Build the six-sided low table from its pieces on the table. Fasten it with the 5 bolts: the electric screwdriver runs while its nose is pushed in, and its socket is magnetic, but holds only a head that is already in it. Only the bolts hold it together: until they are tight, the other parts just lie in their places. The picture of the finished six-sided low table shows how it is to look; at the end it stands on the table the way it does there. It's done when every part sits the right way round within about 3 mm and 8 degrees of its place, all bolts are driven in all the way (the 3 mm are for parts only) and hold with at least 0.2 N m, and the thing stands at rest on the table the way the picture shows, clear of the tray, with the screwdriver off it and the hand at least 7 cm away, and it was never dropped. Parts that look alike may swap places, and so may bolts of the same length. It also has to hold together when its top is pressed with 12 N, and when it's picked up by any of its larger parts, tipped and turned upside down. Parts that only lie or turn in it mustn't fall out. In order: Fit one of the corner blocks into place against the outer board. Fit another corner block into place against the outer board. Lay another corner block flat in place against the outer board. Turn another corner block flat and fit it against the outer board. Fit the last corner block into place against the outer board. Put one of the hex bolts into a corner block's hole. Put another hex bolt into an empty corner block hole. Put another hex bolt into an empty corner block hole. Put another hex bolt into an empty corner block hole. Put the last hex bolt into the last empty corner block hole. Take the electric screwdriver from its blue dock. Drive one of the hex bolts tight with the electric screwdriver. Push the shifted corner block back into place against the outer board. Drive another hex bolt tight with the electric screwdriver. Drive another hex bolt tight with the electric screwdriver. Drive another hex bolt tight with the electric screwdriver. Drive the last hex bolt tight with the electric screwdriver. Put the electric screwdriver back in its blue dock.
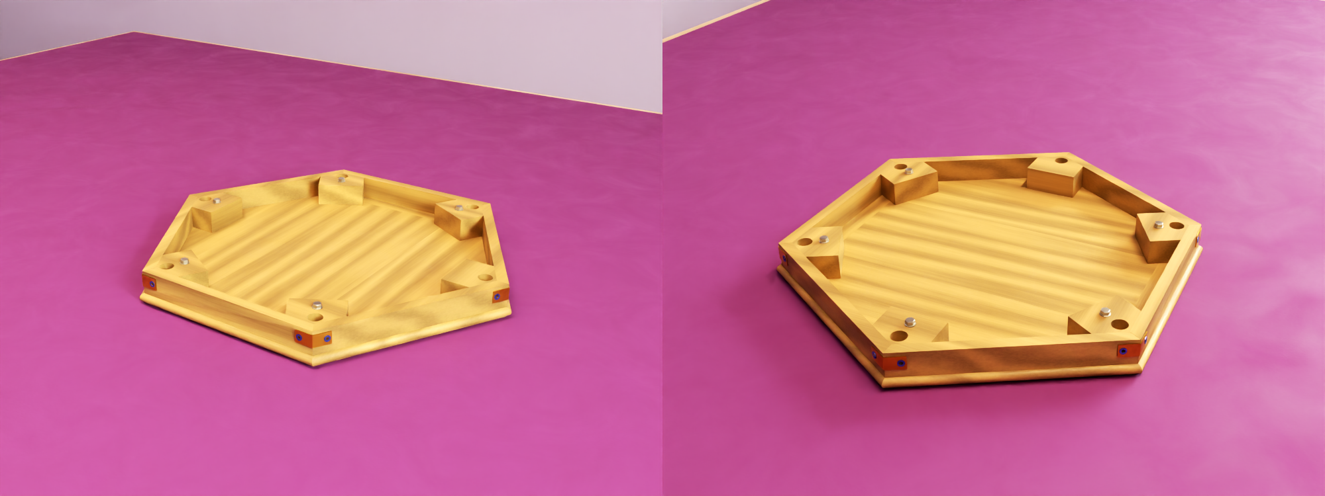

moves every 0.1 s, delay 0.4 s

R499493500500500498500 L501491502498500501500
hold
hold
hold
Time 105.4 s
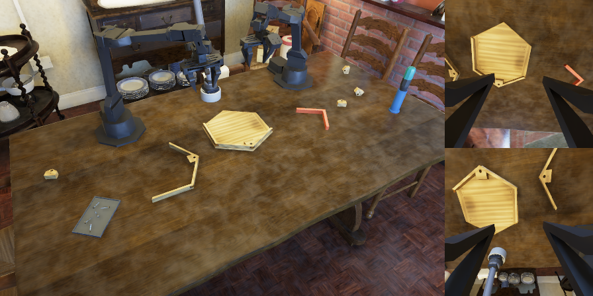C541 R486649506499600500412499453066 L538642541501600501588499547066

hold
hold
hold
hold
hold
hold
hold
hold
hold
hold
hold
hold
hold
hold
hold
hold
hold
L501491502
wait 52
L502491503
L502491503499500501500
hold
hold
hold
hold
hold
hold
hold
hold
R498494501
R497494501500500499500
hold
hold
hold
hold
hold
hold
hold
hold
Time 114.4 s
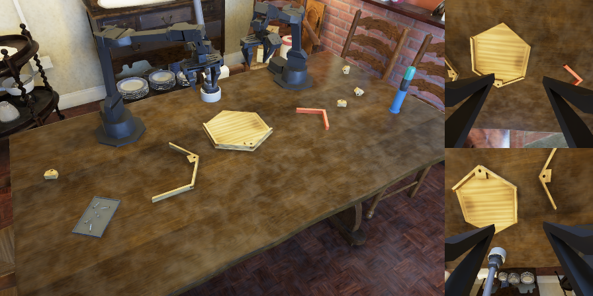C541 R486649506499600500412499453066 L538642541501600501588498547066

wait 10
R499496499
R501502494499502499500
R503510487498505499494
R505520478496508499500
R505529471495511500488
R503536464493513500500
R500540459493515499494
R499545455492516499500
R497548452492516499494
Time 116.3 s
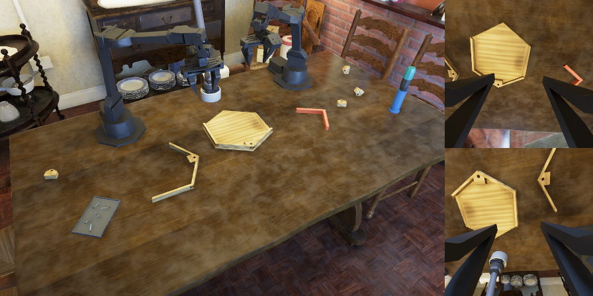C541 R487654501499600498409498459054 L538642541501600501588498547066

R493549451491515500500
R488549451492515500494
R483548451492514500500
R480548451492513499492
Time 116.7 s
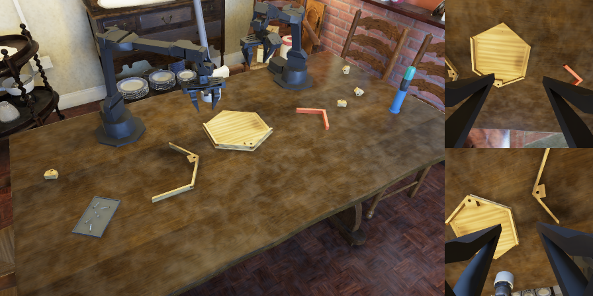C541 R487667489498600490403496474042 L538642541501600501588498547066

R477548452492512499500
R477547456493511499500
R481545465495509499500
R486540475496506499500
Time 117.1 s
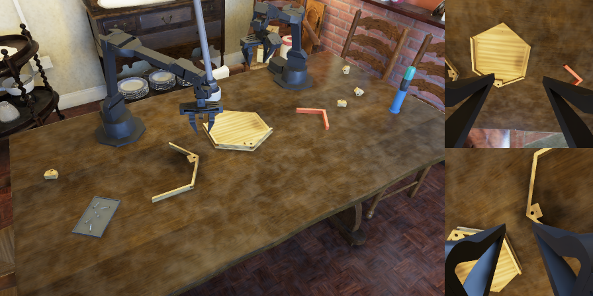C541 R483684472496598482401494491028 L538642541501600501588498547066

R492532485
R496523492
R498513496
hold
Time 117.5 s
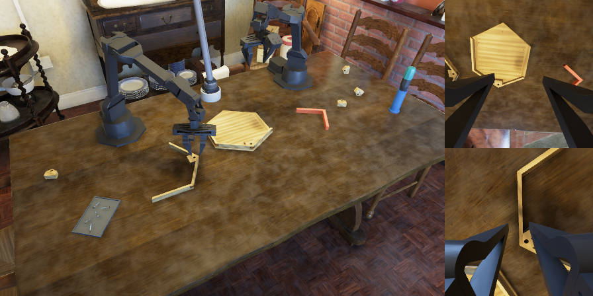C541 R477696463495597477400495500028 L538642541501600501588498547066

hold
hold
hold
hold
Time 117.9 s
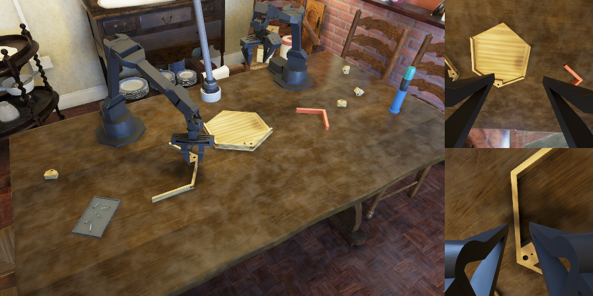C541 R476702461495597476400495501028 L538642541501600501588498547066

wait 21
R501503500
R502508501500500500500
R503514502
R502517501
R502517499
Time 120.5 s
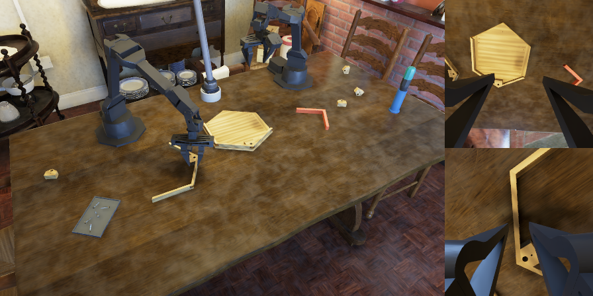C541 R476703461495597476400495501028 L538642541501600501588498547066

R501514497
R501510497
R500505497
hold
